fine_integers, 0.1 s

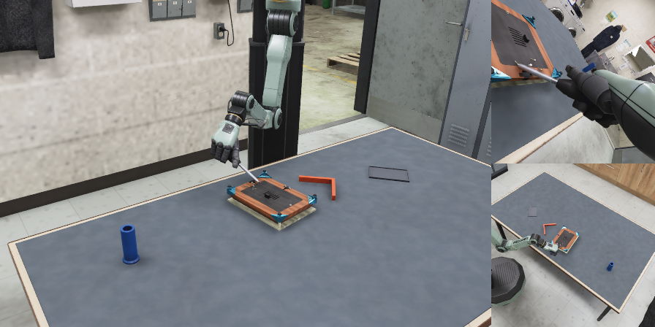R 609 -274 71, 10 -30 -95, 93 -30 19, 0, tips 81 114 94, 28 39 88, 7 36 72, -16 35 61. Base. Camera 2132 -265 836, -90 5 -44, 5 100 1
60942,-27384,7082,23073,16420,-1336,0,8082,11439,9441,2771,3921,8836,720,3595,7223,-1582,3495,6148,0,0,0

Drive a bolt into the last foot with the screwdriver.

61388,-26544,7166,23050,16477,-1304,0,7900,11450,9577,2807,4054,8040,691,4065,6927,-1557,3900,5833,-24,1,-1
